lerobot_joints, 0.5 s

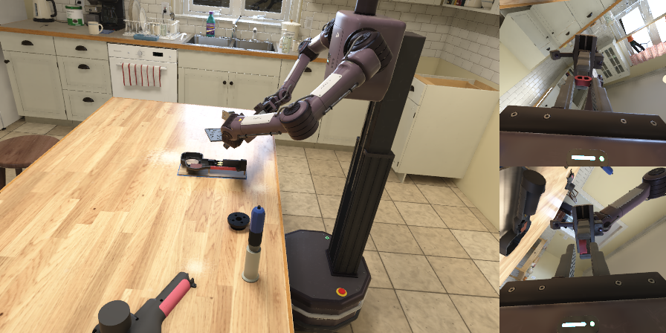R joints 29 66 -89 104 22 39 95, 385 -92 188, 34 94 0, -60 22 76, 22. L joints 47 29 -79 73 -45 56 -23, 395 -62 192, -36 -93 -3, 70 -29 65, 25. Torso joints 812. Base. Camera 431 1301 725, -2 -88 -48, -100 -2 9
{"right_j1.pos": 29.2, "right_j2.pos": 65.6, "right_j3.pos": -89.1, "right_j4.pos": 103.8, "right_j5.pos": 21.7, "right_j6.pos": 39.4, "right_j7.pos": 95.5, "right_grip.pos": 20, "left_j1.pos": 47.0, "left_j2.pos": 29.4, "left_j3.pos": -78.9, "left_j4.pos": 73.2, "left_j5.pos": -44.7, "left_j6.pos": 55.7, "left_j7.pos": -22.6, "left_grip.pos": 23, "t1.pos": 811.9, "forward.pos": 0.0, "left.pos": 0.0, "turn_left.pos": 0.0}

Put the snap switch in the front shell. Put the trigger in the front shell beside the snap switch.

{"right_j1.pos": 27.8, "right_j2.pos": 68.5, "right_j3.pos": -88.7, "right_j4.pos": 103.7, "right_j5.pos": 22.9, "right_j6.pos": 42.5, "right_j7.pos": 96.1, "right_grip.pos": 20, "left_j1.pos": 47.7, "left_j2.pos": 29.5, "left_j3.pos": -79.0, "left_j4.pos": 73.2, "left_j5.pos": -45.4, "left_j6.pos": 54.6, "left_j7.pos": -21.7, "left_grip.pos": 17, "t1.pos": 812.0, "forward.pos": 0.0, "left.pos": 0.1, "turn_left.pos": 0.0}
